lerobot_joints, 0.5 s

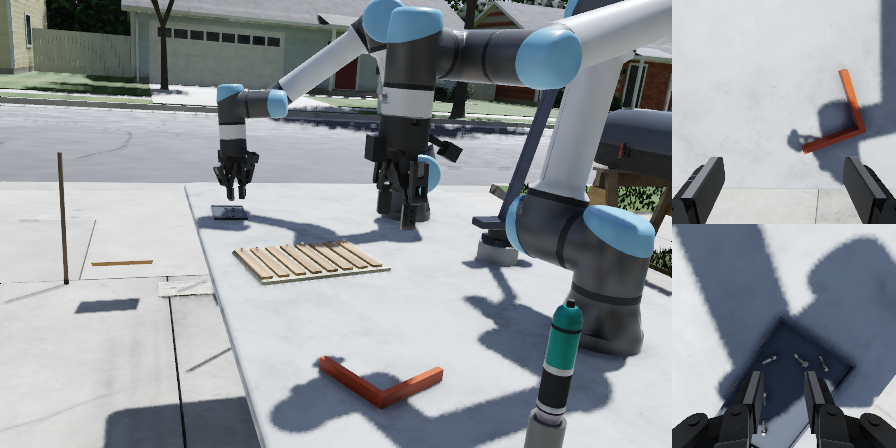R joints -18 18 110 123 85 41, 596 -434 75, -8 11 -99, 86 51 -1, 32. L joints -16 -11 117 106 90 -15, 480 399 231, 0 0 -100, -1 100 0, 85. Camera 846 1185 443, -31 -91 -26, -95 31 7
{"right_j1.pos": -18.4, "right_j2.pos": 18.3, "right_j3.pos": 110.2, "right_j4.pos": 122.6, "right_j5.pos": 84.9, "right_j6.pos": 40.8, "right_grip.pos": 37, "left_j1.pos": -15.8, "left_j2.pos": -10.6, "left_j3.pos": 116.9, "left_j4.pos": 106.4, "left_j5.pos": 89.9, "left_j6.pos": -15.4, "left_grip.pos": 100}

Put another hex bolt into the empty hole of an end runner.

{"right_j1.pos": -19.9, "right_j2.pos": 19.7, "right_j3.pos": 115.5, "right_j4.pos": 135.0, "right_j5.pos": 89.5, "right_j6.pos": 42.0, "right_grip.pos": 38, "left_j1.pos": -15.7, "left_j2.pos": -10.6, "left_j3.pos": 116.9, "left_j4.pos": 106.4, "left_j5.pos": 90.0, "left_j6.pos": -15.3, "left_grip.pos": 100}
